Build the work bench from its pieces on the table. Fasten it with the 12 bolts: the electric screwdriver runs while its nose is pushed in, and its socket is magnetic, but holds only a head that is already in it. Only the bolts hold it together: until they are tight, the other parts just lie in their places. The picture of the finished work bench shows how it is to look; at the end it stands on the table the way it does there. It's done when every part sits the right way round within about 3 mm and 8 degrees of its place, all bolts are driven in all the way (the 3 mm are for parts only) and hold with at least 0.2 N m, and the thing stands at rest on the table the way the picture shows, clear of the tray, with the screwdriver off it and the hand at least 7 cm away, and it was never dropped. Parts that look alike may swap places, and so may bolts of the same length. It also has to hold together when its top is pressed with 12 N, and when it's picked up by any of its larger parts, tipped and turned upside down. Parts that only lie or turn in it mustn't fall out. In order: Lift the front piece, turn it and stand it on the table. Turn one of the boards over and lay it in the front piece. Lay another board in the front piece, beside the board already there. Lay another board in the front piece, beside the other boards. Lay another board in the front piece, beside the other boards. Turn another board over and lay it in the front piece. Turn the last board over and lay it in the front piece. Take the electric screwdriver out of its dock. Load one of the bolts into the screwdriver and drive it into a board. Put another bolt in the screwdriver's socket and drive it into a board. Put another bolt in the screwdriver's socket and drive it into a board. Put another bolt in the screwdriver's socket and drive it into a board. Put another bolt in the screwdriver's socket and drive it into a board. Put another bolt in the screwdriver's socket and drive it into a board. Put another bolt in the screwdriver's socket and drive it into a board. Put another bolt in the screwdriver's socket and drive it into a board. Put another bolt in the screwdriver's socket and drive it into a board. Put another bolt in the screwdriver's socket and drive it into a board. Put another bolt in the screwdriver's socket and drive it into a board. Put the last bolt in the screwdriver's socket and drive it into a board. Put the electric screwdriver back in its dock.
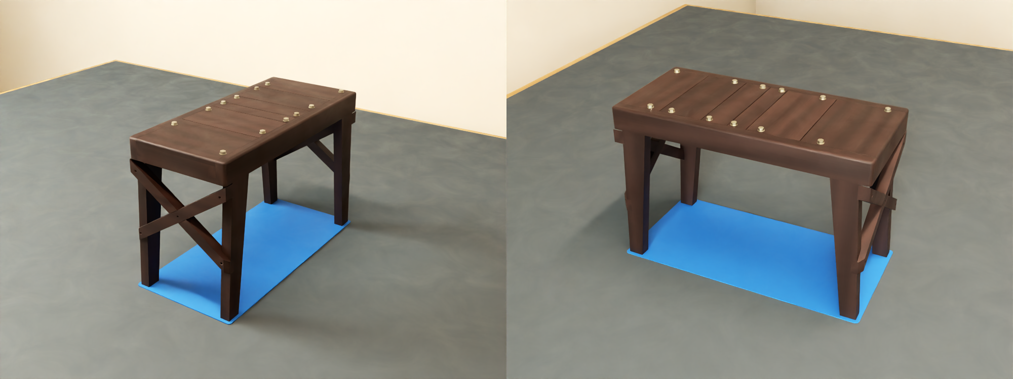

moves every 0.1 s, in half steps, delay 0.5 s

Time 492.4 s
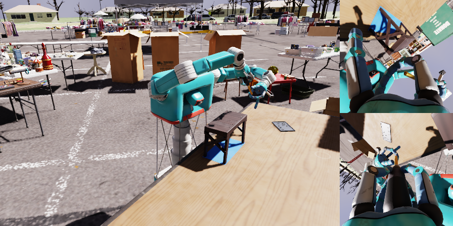C523 R607594578547576545422512561028t500480622i520500623m500521622r480500622e517567526 L626626596437546438570500428000t500504610i585500617m500494611r416500617e651606701

Rt501523487i466498477m506469480r527498484
Rt501523487i466498477m506469480r527498484
Rt501523486i466498476m506469480r527498484
Rt501524486i466498476m506469480r527498484
Rt501524486i466498476m506469480r527498484
Rt501523487i466498477m506469480r527498484
Rt501523487i466498477m506469480r527498484
Rt501523486i466498476m506469480r527498484
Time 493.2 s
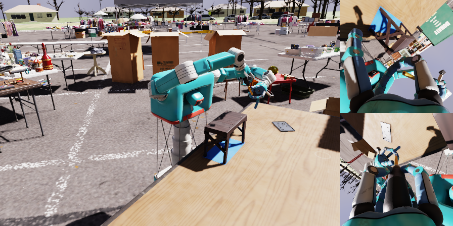C523 R607594579547576545422512561028t500480622i520500623m500521622r480500622e517567526 L626626596437546438570500428000t500504610i584500617m500494611r416500617e651606701

R499496502t501524486i466498476m506469480r527498484
R502504501497496498500t501524486i466498476m506469480r527498484
R506512502494490495500t501523487i466498477m506469480r527498484
R508514503493488493500t501523487i466498477m506469480r527498484
R508512503493492493500t501523486i466498476m506469480r527498484
R504506505t501524486i466498476m506469480r527498484
R504502505498498499500t501524486i466498476m506469480r527498484
R502500504t501523486i466498476m506468479r527498484
R500500503t501523487i466498477m506468480r527498484 L499496502
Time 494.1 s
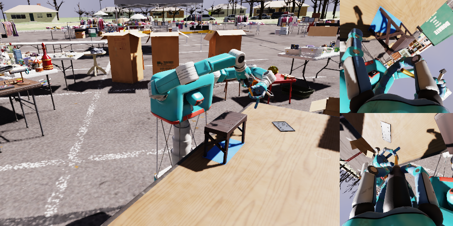C523 R608597579547576545419516556028t500480622i520500623m500521622r480500622e518569526 L626626596437546438570500428000t500504610i584500617m500494611r416500617e651606701

Rt501523486i466498476m506469479r527498484 Lt500499500
Rt501523486i466498476m506469480r527498484
R499496502t501524486i466498476m506469480r527498484
R500496503t501524486i466498476m506469480r527498484
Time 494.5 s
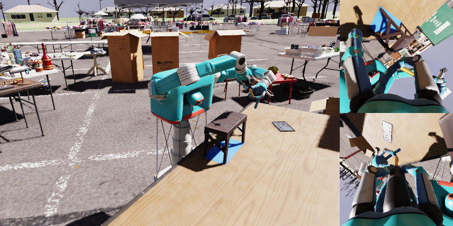C523 R610599580547576545418519554028t500480622i520500623m500521622r480500622e519570526 L626626596437546438570500428000t500504610i584500617m500494611r416500617e651606701

R500494503t501523486i466498476m506468479r527498484
Rt501523486i466498476m506468479r527498484 Lt500499499
R498492503t501523486i466498477m506468480r527498484
R498492503t501524486i466498477m506469480r527498484 Lt500498498
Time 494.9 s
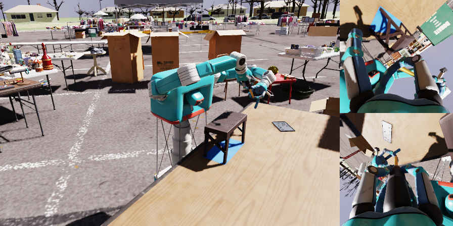C523 R610599580547576545418519554028t500480622i520500623m500521622r480500622e520570526 L626626596437546438570500428000t500504611i584500617m500494611r416500617e651606701

R499492504t501524486i466498477m506468480r527498484
Rt501523486i466498477m506468480r527498484
R499494502t501523487i466498477m506468480r527498484
R497496500t501523486i466498477m506468480r527498484
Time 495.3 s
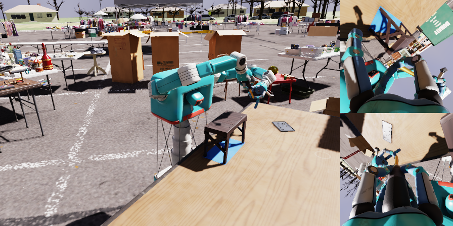C523 R610599580547576545418518554028t500480622i520500623m500521622r480500622e520570526 L626626596437546438570500428000t500505611i584500617m500494610r416500617e651606701

Rt501524486i466498477m506468480r527498484
R497498500t501524486i466498477m506468480r527498484
Rt501523487i466498477m506468480r527498484 Lm500503498
Rt501523487i466498477m506468480r527498484
Rt501523486i466498476m506468479r527498484
Rt501524486i466498476m506468479r527498484
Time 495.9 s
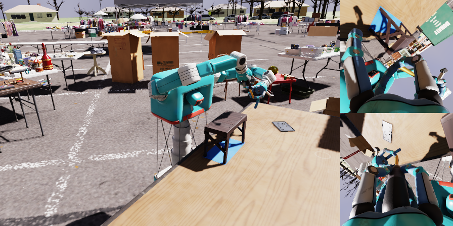C523 R610599580547576545418519554028t500480622i520500623m500521622r480500622e520570526 L626626596437546438570500428000t500505611i584500617m500494610r416500617e651606701

Rt501524486i466498477m506468480r527498484
Rt501523487i466498477m506468480r527498484 Li501500500m500502498r499500499
Rt501523487i466498477m506468480r527498484 Li502500499m500502499r498500499
Rt501523487i466498477m506468480r527498484 Li502500499r497500498
Rt501524486i466498477m506468480r527498484 Lt500499499i502500499r497500498
Rt501524486i466498477m506468480r527498484 Li503500498m500502499r498500498
Rt501523486i466498476m506468479r527498483 Lr498500498
Rt501523487i466498477m506468480r527498484 Lr498500499
Rt501523487i466498477m506468480r527498484 Li502500499r498500499
Rt501524486i466498477m506468479r527498484 L499498502m500501499
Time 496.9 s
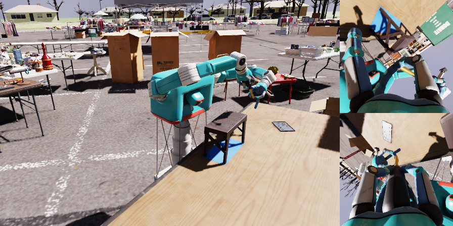C523 R610599580547576545418519554028t500480622i520500623m500521622r480500622e520570526 L626626596437546438570500428000t500505611i586500616m500494611r413500616e651606701

Rt501524486i466498477m506468480r527498484 L499500504
Rt501523486i466498476m506468479r527498483 L504506508
Rt501523486i466498476m506468479r527498483 L510514510r499500499
Rt501523486i466498477m506468479r527498484 L513518509i501500499
Rt501523486i466498477m506468479r527498484 L513518509
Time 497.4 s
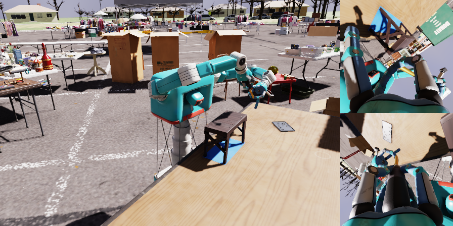C523 R610599580547576545418519554028t500480622i520500623m500521622r480500622e520570526 L626626596437546438570500428000t500505611i590500614m500494611r411500614e651606701

Rt501523487i466498477m506468480r527498484 L507514507
R497494500t501523486i466498476m506468479r527498484 L502504504
R497496500t501523486i466498476m506468479r527498484 L497492500
Rt501523486i466498476m506468479r527498484
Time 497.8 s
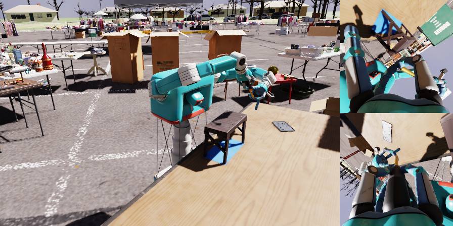C523 R610600580547576545418519554028t500480622i520500623m500521622r480500622e520570526 L628630597437546438570500428000t500505610i590500614m500494610r410500614e651607702

Rt501523487i466498477m506468480r527498484 Li499500500
Rt501523487i466498477m506468479r527498484
Rt501523486i466498476m506468479r527498484
Rt501523486i466498476m506468479r527498484
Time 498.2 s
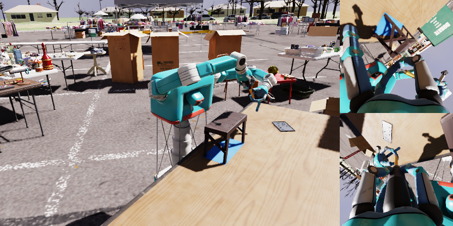C523 R610600580547576545418519554028t500480622i520500623m500521622r480500622e520570526 L629632598437546438570500429000t500505610i591500613m500494610r410500613e651608703

Rt501523486i466498476m506468479r527498484 Li501500500
Rt501523487i466498477m506468479r527498484
Rt501523487i466498477m506468479r527498484
Rt501523486i466498476m506468479r527498484
Rt501523486i466498476m506468479r527498484
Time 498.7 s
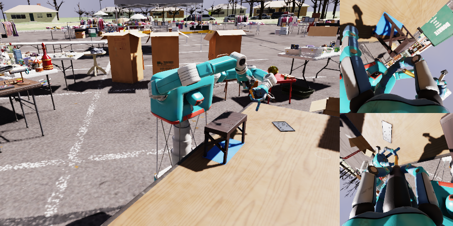C523 R610600580547576545418519554028t500480622i520500623m500521622r480500622e520570526 L629631598437546438570500428000t500505610i590500613m500494610r410500613e651608703

Rt501523486i466498476m506468479r527498484
Rt501523487i466498477m506468479r527498484
Rt501523487i466498477m506468479r527498484
Rt501523487i466498477m506468479r527498484
Rt501523486i466498476m506468479r527498484
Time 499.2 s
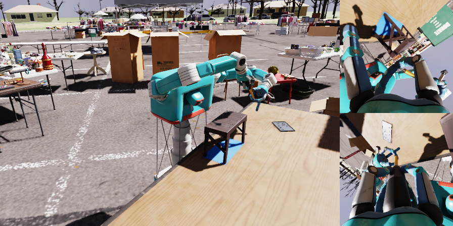C523 R610600580547576545418519554028t500480622i520500623m500521622r480500622e520570526 L629631598437546438570500428000t500505610i591500613m500494610r410500613e651608703

Rt501523486i466498476m506468479r527498484
Rt501523486i466498476m506468479r527498484
Rt501523487i466498477m506468479r527498484
Rt501523487i466498477m506468479r527498484
Rt501523487i466498477m506468479r527498484
Rt501523486i466498476m506468479r527498484
Rt501523486i466498476m506468479r527498484
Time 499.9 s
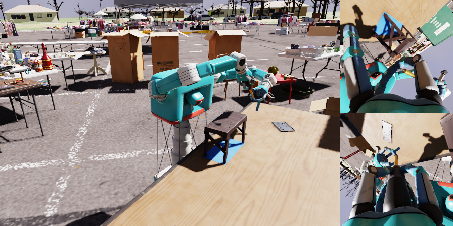C523 R610600580547576545418519554028t500480622i520500623m500521622r480500622e520570526 L629631598437546438570500428000t500505610i591500613m500494610r410500613e651608703

Rt501523487i466498477m506468479r527498484
Rt501523487i466498477m506468479r527498484
Rt501523487i466499477m506468479r527498484
Rt501523486i466499476m506468479r527498484
Rt501523486i466499476m506468479r527498484
Rt501523487i466499477m506468479r527498484
Rt501523487i466499477m506468479r527498484
Rt501523487i466499477m506468479r527498484
Rt501523486i466499476m506468479r527498484
Rt501523486i466499476m506468479r527498484
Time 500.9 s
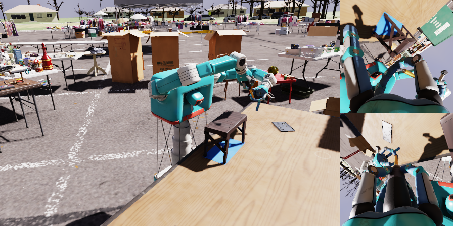C523 R610600580547576545418519554028t500480622i520500623m500521622r480500622e520570526 L629631598437546438570500428000t500505610i591500613m500494610r410500613e651608703

Rt501523487i466499477m506468479r527498484
Rt501523487i466499477m506468479r527498484
Rt501523487i466499477m506468479r527498484
Rt501523486i466499476m506468479r527498484
Rt501523486i466499476m506468479r527498484
Rt501523487i466499477m506468479r527498484
Rt501523487i466499477m506468479r527498484
Rt501523487i466499477m506468479r527498484
Rt501523486i466499476m506468479r527498484
Rt501523486i466499476m506468479r527498484
Rt501523487i466499477m506468479r527499484
Rt501523487i466499477m506468479r527499484
Rt501523487i466499477m506468479r527499484
